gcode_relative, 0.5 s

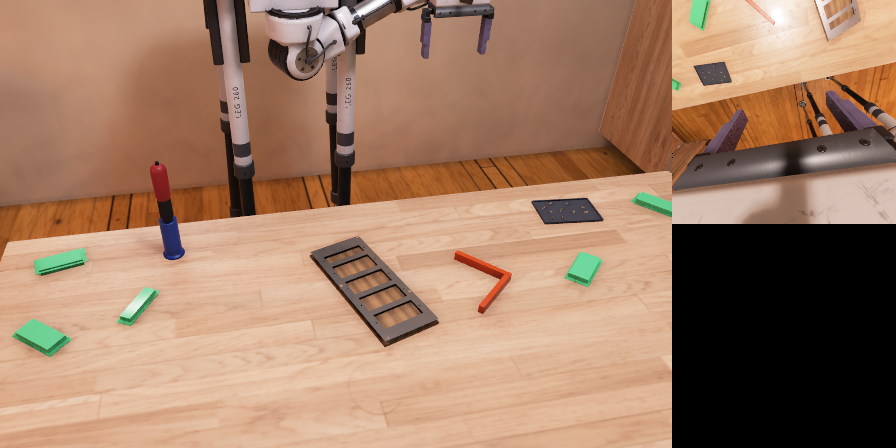R 474 290 435, 0 0 -100, 0 -100 0, 110. Base. Camera 1630 -191 894, -79 16 -59, 20 98 0

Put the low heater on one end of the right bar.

M100 (base) -22.3 -97.5 0.2
